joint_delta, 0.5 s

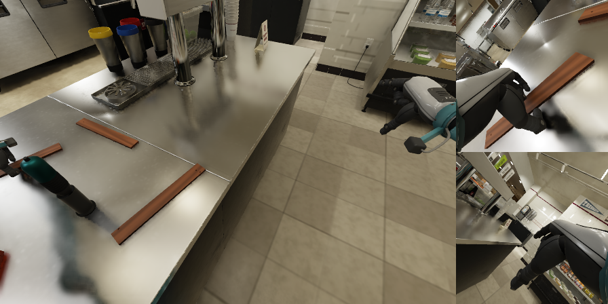R joints 26 79 -15 124 17 -40 66, 587 -380 221, 64 0 -77, 77 0 64, 72, tips 15 -12 123, 15 105 124, 6 44 75. L joints 55 49 -9 41 31 -55 17, 573 684 -2, 0 1 -100, -73 -69 -1, 30, tips 16 -16 107, 16 -78 108, 6 -44 74. Torso joints 205. Base. Head 0 48. Camera 192 0 496, 67 0 -74, 0 -100 0

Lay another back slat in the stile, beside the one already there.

R503498498500502498497499t500500501i500500500m500500500 L503496499487499509495497t499497499i500503500m500500500 B500500500
